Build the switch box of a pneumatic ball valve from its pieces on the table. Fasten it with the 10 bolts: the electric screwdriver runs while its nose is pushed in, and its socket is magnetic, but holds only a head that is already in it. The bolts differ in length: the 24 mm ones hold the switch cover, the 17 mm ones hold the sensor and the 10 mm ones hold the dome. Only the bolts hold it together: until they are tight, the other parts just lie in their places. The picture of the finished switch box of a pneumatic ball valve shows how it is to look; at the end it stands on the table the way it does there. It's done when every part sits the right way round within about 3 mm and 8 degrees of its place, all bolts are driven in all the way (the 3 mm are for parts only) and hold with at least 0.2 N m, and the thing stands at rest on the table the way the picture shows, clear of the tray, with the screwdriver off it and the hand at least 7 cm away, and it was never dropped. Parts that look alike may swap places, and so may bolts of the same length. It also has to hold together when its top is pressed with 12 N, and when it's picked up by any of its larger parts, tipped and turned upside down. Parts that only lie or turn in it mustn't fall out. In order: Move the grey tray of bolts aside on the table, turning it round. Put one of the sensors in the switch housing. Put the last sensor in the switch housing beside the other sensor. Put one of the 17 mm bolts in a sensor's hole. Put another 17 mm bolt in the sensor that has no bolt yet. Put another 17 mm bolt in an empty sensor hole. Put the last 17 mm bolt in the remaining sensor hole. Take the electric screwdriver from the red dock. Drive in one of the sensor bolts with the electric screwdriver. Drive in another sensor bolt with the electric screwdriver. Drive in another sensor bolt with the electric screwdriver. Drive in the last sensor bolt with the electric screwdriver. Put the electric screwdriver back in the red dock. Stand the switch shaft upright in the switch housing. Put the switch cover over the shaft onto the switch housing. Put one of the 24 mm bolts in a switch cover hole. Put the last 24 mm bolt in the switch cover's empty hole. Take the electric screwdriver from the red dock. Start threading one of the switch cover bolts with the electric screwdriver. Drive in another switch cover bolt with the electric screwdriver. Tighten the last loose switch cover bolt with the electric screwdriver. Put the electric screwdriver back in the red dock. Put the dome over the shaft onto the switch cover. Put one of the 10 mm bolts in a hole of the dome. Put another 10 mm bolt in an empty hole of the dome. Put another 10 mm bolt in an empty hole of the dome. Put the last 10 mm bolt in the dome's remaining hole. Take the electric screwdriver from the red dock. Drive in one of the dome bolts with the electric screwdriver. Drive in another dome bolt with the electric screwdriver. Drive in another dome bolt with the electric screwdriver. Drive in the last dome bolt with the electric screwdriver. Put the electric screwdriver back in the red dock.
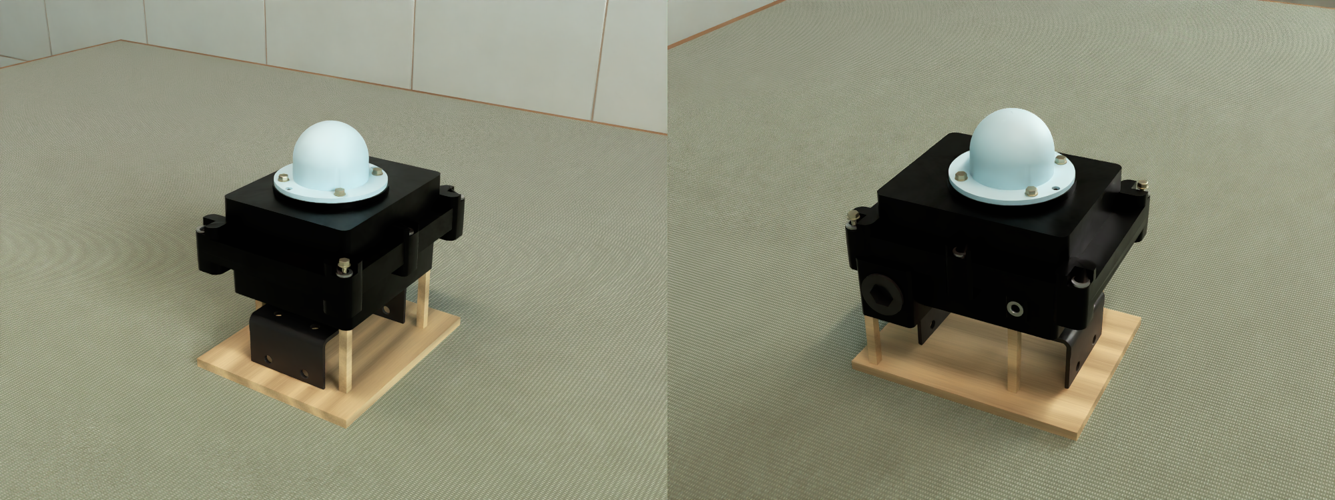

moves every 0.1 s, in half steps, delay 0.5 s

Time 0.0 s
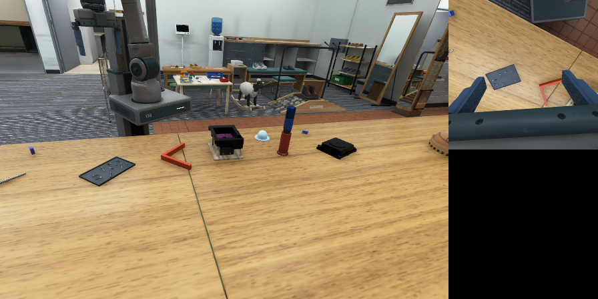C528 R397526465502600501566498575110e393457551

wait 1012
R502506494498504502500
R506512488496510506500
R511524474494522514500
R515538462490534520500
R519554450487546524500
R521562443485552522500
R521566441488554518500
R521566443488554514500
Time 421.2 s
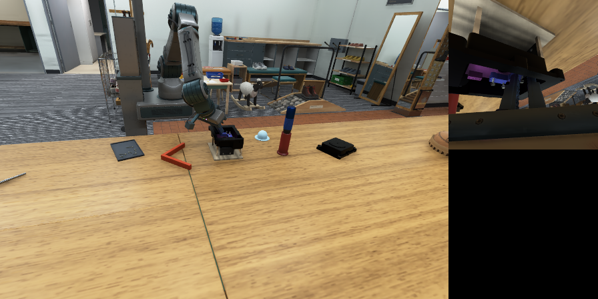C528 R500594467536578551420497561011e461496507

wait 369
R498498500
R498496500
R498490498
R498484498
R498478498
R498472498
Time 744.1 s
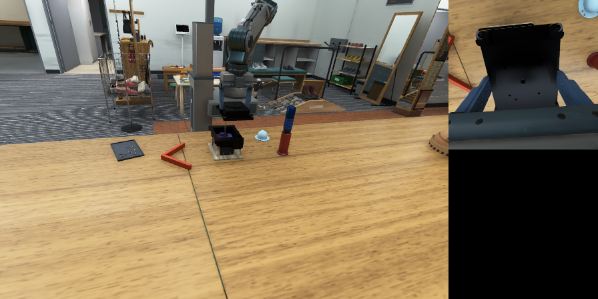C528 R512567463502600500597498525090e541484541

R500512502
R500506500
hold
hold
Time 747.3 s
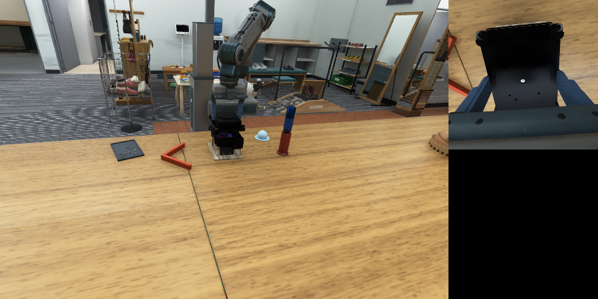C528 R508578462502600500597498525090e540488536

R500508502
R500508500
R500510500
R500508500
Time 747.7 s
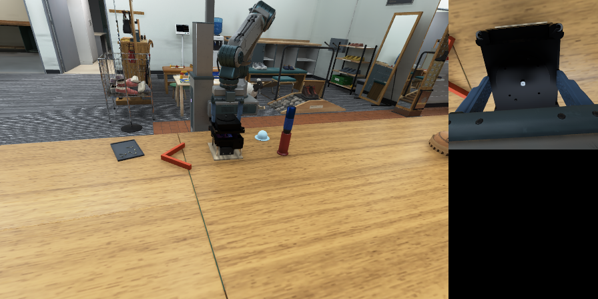C528 R508580462502600500597498525090e540489536

R500510502
R500510502
R500510500
R500510500
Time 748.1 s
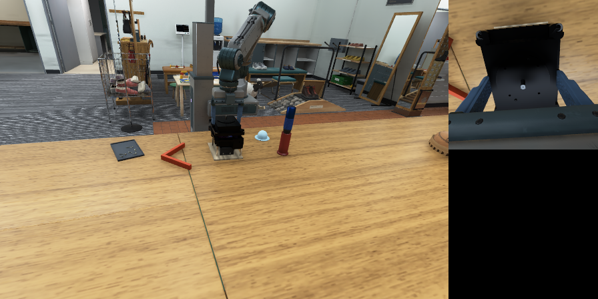C528 R508582462502600500597498525090e540489535

R500510500
R500508500
R500498500
hold
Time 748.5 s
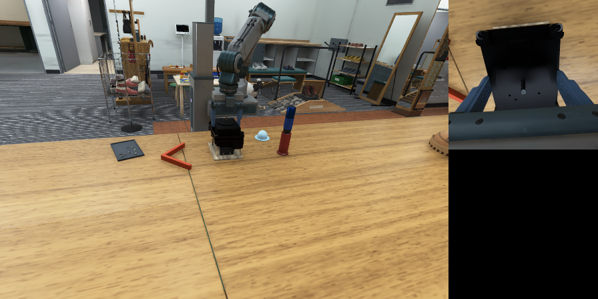C528 R508585463502600500597498525090e540490534

hold
hold
hold
hold
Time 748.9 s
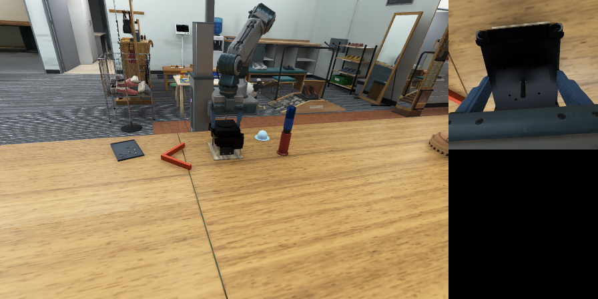C528 R508586462502600500597498525090e540491534

hold
hold
hold
hold
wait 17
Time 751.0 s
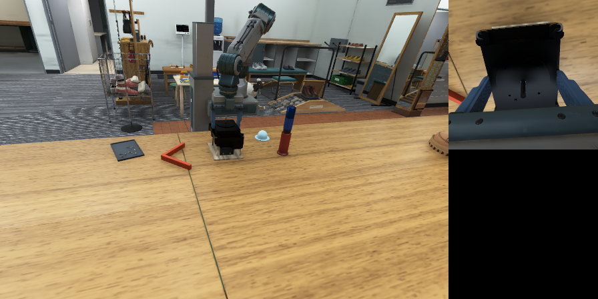C528 R508586462502600500597498525090e540491534

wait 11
R500496502
R498496504
hold
hold
hold
hold
hold
hold
hold
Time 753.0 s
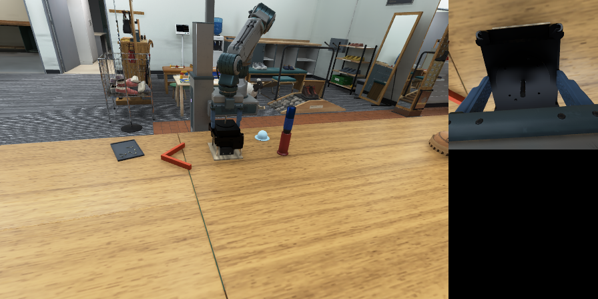C528 R507586463502600500597498525090e540490534

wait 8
R500500500500500500514
hold
hold
hold
hold
hold
hold
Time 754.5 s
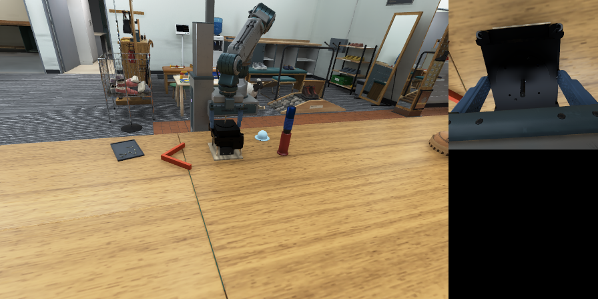C528 R507586463502600500597498525104e540490534

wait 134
R500496500
R500490500
R502480500
R502468502
R502454502
R500446500
R500444498
R500448498
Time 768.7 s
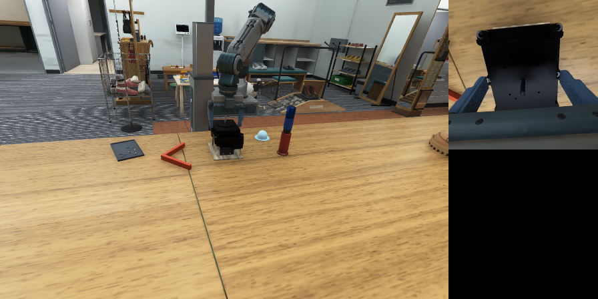C528 R507584463502600500597498525104e540490535

R500458500
R500472500
R500486502
R500494500
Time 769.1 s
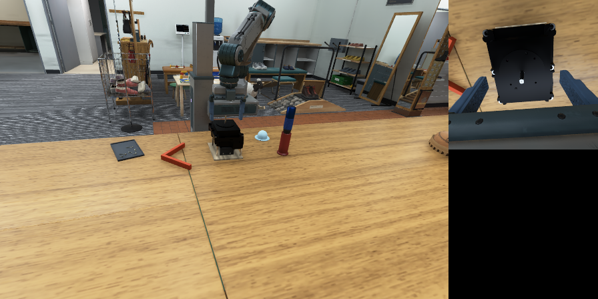C528 R508575463502600500597498525104e539486538

hold
hold
hold
hold
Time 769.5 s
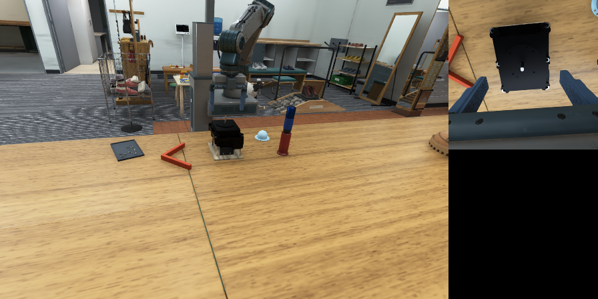C528 R508567463502600500597498525104e539484540

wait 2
B498500500
B489500500
B476500501
R498500500 B462500502
B451500502
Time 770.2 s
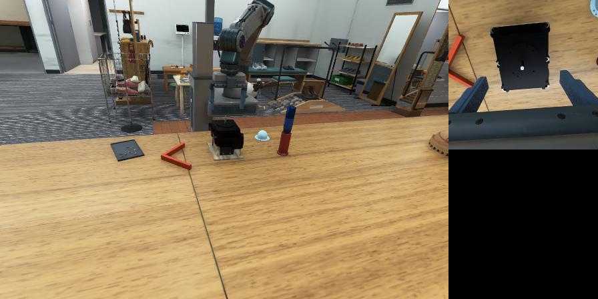C528 R508567463502600500597498525104e539484540

R502500500 B442500502
B435500503
B432500503
R502500500 B433500503
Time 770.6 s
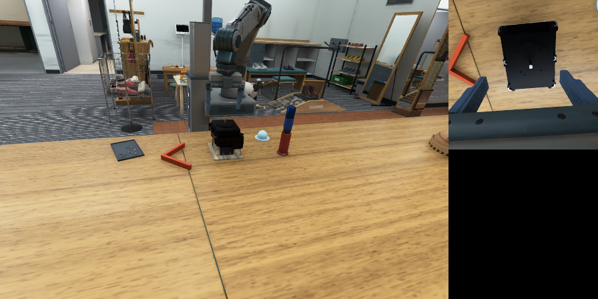C528 R500567460502600500597498525104e531484538

B437500503
B443500503
B452500503
R500498500 B464500502
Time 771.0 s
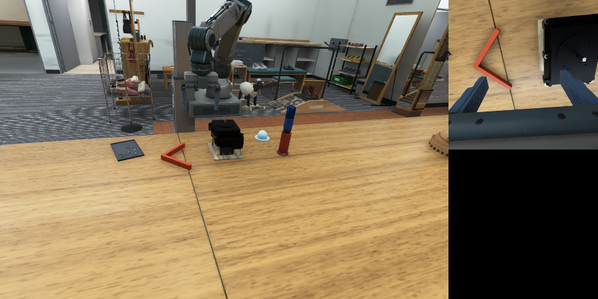C528 R474567452502600500597498526104e507484531

R500498500 B477500501
hold
R498500502
hold
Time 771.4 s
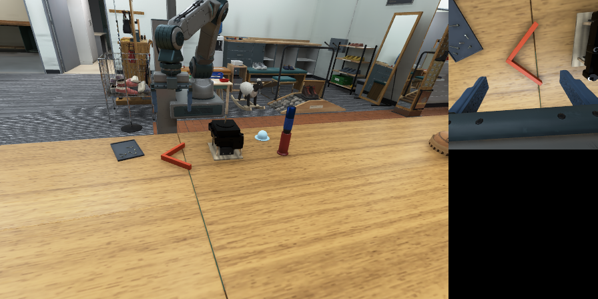C528 R454567446502600500596498526104e485484524

hold
hold
R500500500
hold
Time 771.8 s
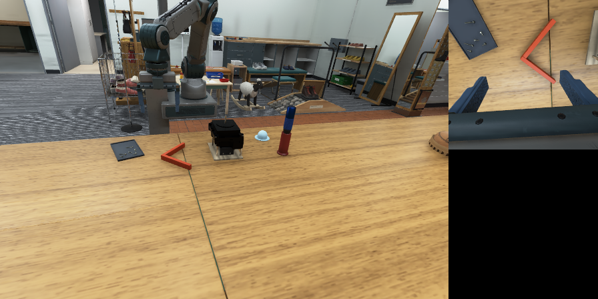C528 R450567445502600500596498527104e479484522

hold
hold
hold
hold
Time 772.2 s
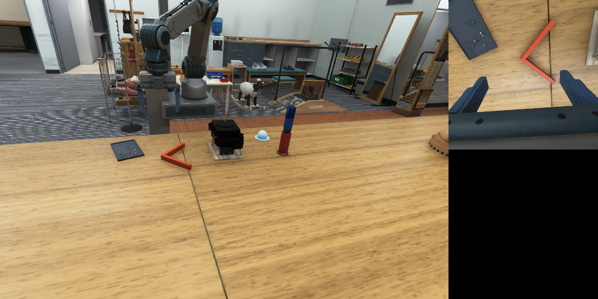C528 R450567445502600500596498526104e479484523

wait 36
R498500500500498500500
R496502502502494504500
R490506506506486508500
R484514512510474514500
R476520515512464520500
R470524519515454526500
R468526519517450528493
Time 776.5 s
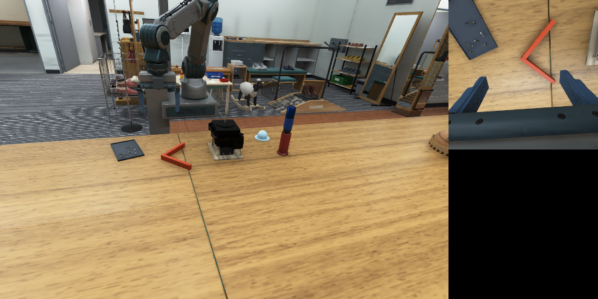C528 R449567445502600500596498527104e479484522

R464532519519448530500
R462534517519448530483
R464534517517446532500
R464534519517446530480
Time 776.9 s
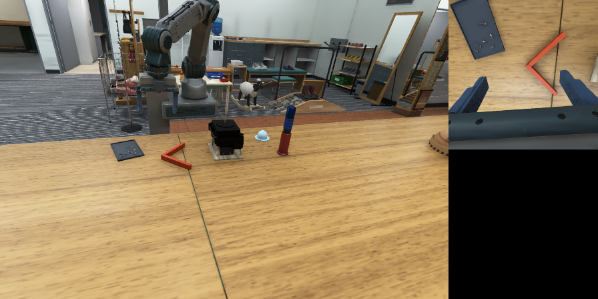C528 R445570447490599506589506546104e482486521

R465536521517446530500
R463540521519448530484
R465544521517448532500
R466548519517448530493
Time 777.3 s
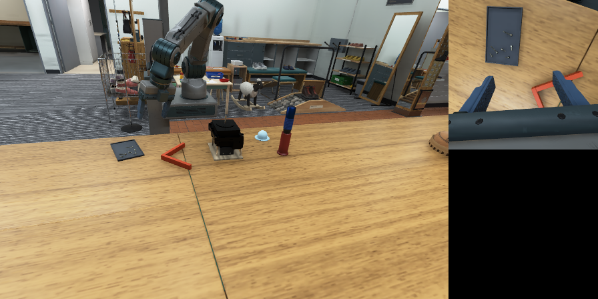C528 R437577451463592510559515579080e487489520

R468554517517448528500
R468558515517452526500
R474558515513460524500
R480552512510468518500
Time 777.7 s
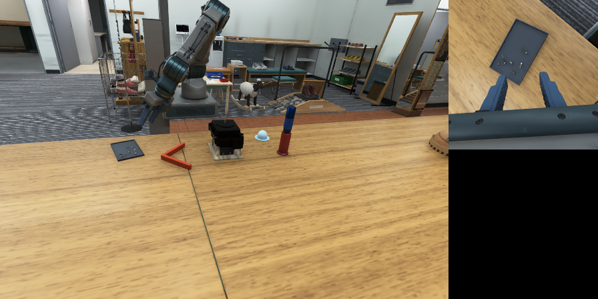C528 R429586456441581504523512597044e494492521

R488538508506478512500
R492524504504488508500
hold
hold
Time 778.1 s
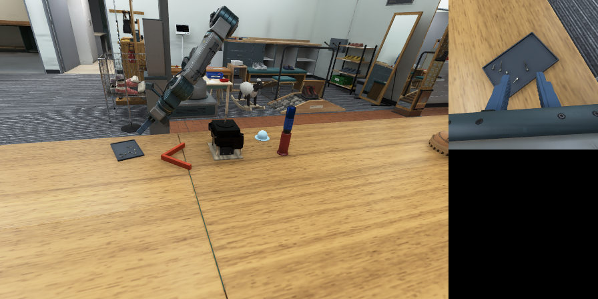C528 R423597459428569490488501599037e504501519

hold
R500500502
hold
hold
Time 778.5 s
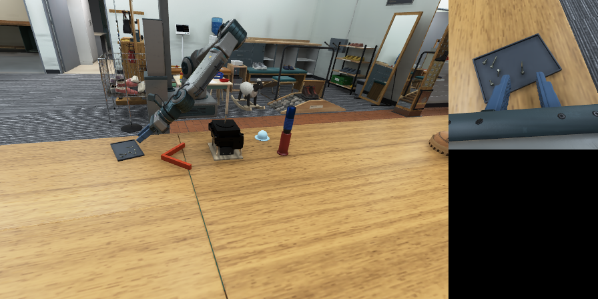C528 R421603460425565485477497597037e510509518

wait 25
R500500500500500500496
R498502498
R494506498500500500491
R488512496
R484514496500500500491
R482516494
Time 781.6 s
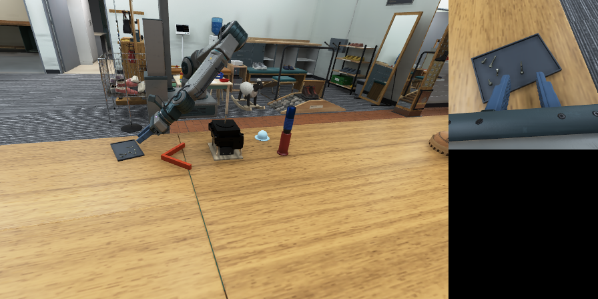C528 R421603460425565485478497597037e510509518

R484514496500500500497
R488510496
R492504498
hold
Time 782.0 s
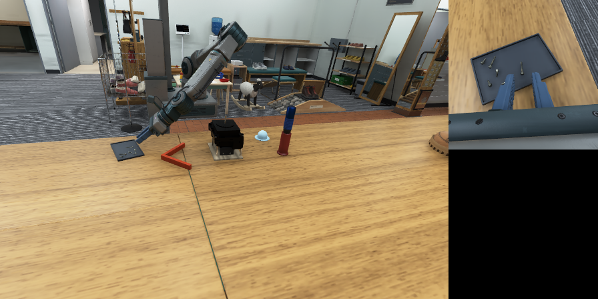C528 R419604460425565485478497597015e509511516

R498500500
hold
hold
hold
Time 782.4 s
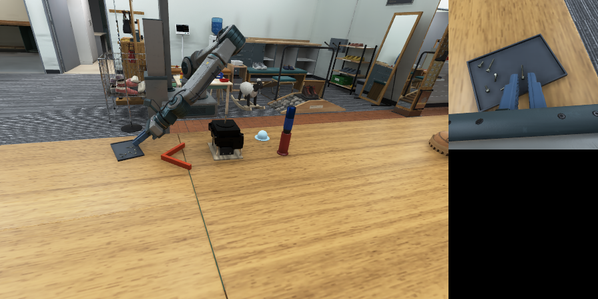C528 R416607459425565485478497597012e508513514

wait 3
R498502500
R496504498
R494506498
R492506498
R492508498
R492508498
R494506498
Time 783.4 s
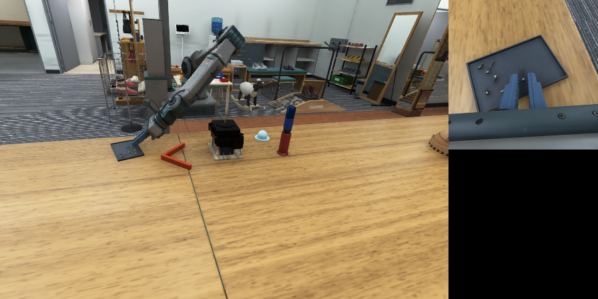C528 R416607458425565485478497597012e507513513

R496504500
R498504500
R498504500
R498504500
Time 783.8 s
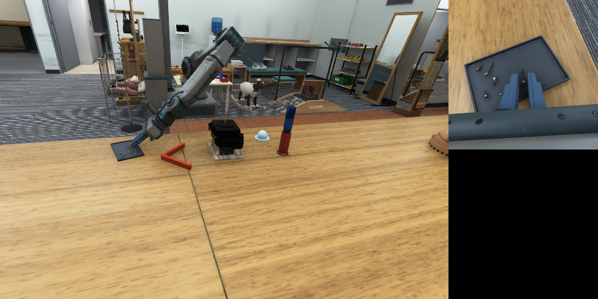C528 R414609458425565485478497597012e506515512

R500500500
hold
hold
hold
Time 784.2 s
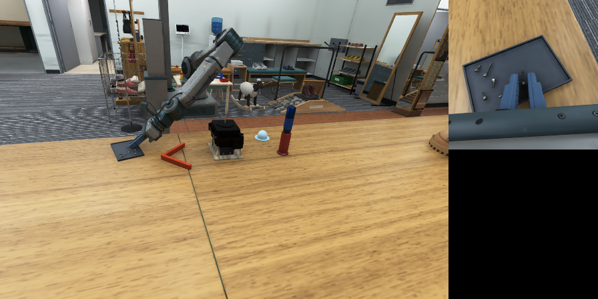C528 R413609458425565485478497597012e506515511

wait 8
R500500500500500500495
hold
R500500500500500500497
hold
hold
hold
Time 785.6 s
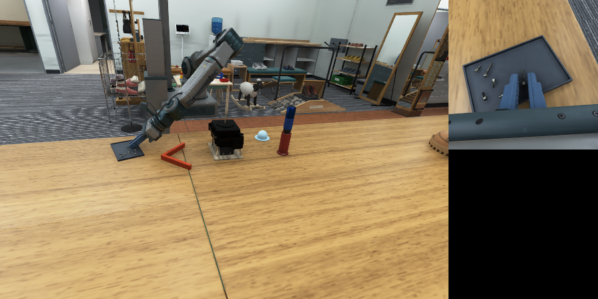C528 R413609458425565485478497597012e506515511

hold
hold
hold
hold
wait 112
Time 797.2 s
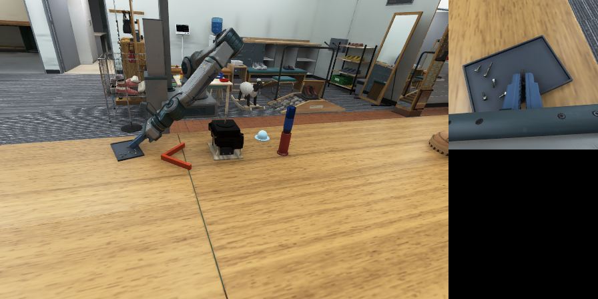C528 R413609458425565485478497597006e506515511

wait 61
R502498500
R504494500
R512484502500500496500
R520476504500500494500
R534466509498504486500
R548458511499506478500
R560454513499510468500
R568456518499512460500
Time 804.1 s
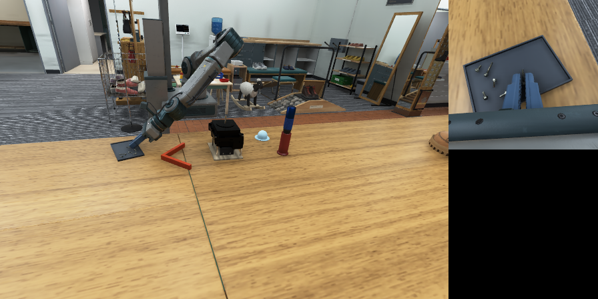C528 R414609458425565485478497597006e506513512

R574460518499514456500
R578462518499514454500
R580468518499514452500
R580472518499512450500
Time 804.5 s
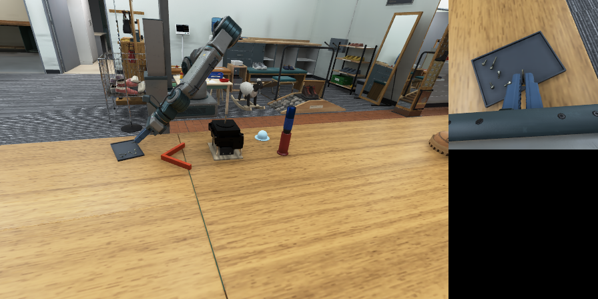C528 R422601460433573486480500598006e499497519

R578474518499514450500
R578476518499514452500
R580478518499514452500
R580480520499512452500
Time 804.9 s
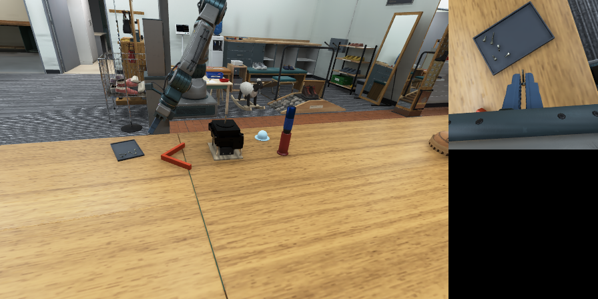C528 R439593464460591491492506599006e482479529

R580480520499514450500
R582482520499514450500
R586480520499514448500
R590478520499514446500
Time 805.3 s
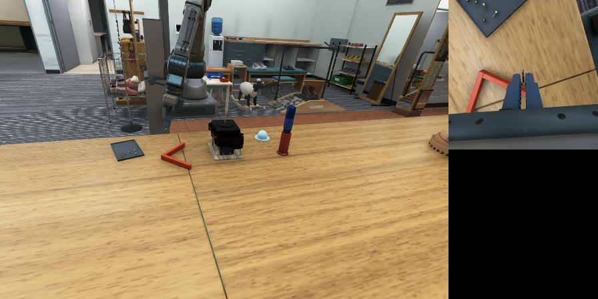C528 R454588467492599492503508600006e470472537

R584478520499514450500
R574482518499512456500
R556488513499510466500
R536492509499508476500
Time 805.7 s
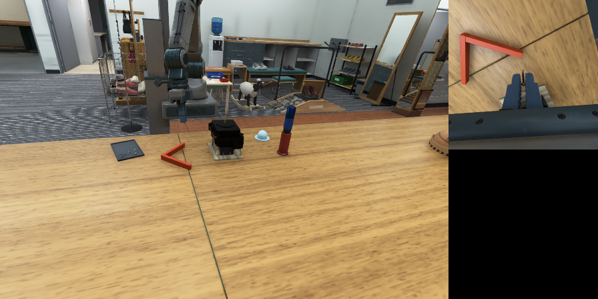C528 R468584471520598491514506599006e461468541

R518496504500504486500
hold
hold
hold
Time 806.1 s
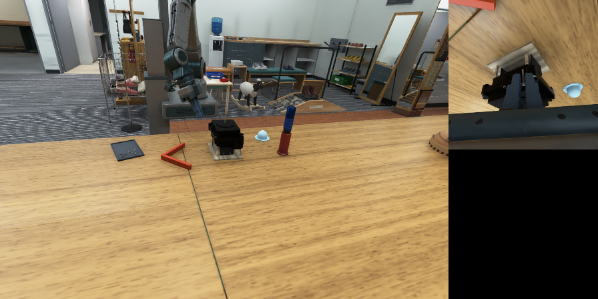C528 R484581475549586487524501597006e456467544

hold
hold
hold
hold
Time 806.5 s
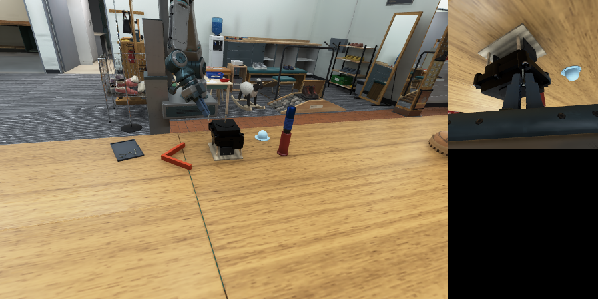C528 R487580476556582486526499597006e455468544

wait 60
R502502502
hold
R504504504
R506506504
R504510502
R502510502
R500510502
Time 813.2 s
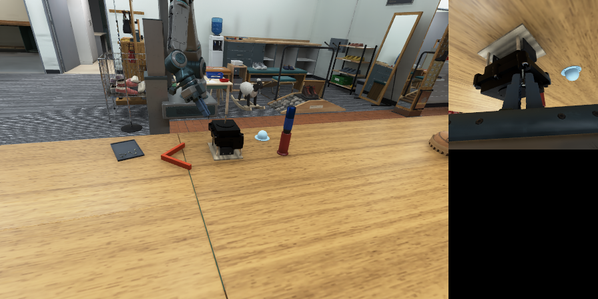C528 R487580476556582486526499597006e455468543

R502508502
R500508500
R500506500
R500504500
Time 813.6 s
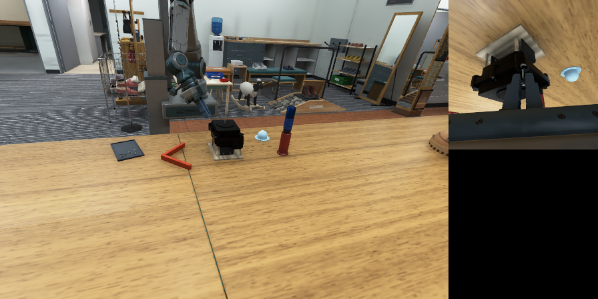C528 R488582476556582486526499597006e455468543

R500504500
R500504500
R498504500
R498504500
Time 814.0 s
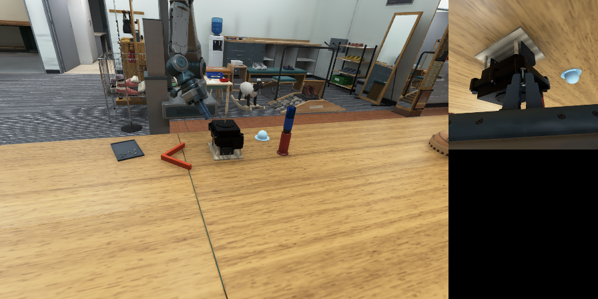C528 R488584477556582486526499597006e454469542

R498506500
hold
R500504500
hold
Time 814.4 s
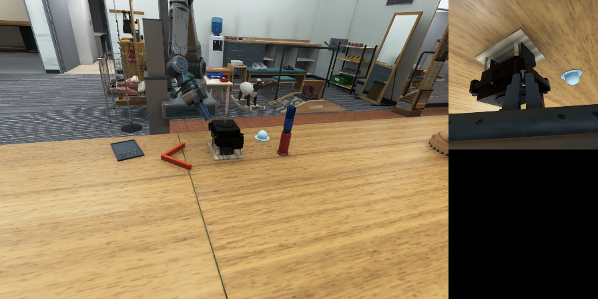C528 R488584477556582486526499597006e454469541

hold
hold
hold
hold
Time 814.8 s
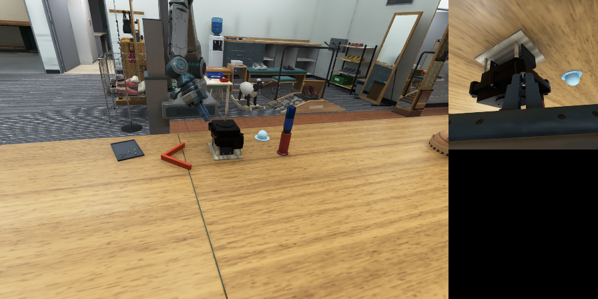C528 R488585476556582486526499597006e454469540

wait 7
R500500502500500500505
hold
R500500500
hold
hold
hold
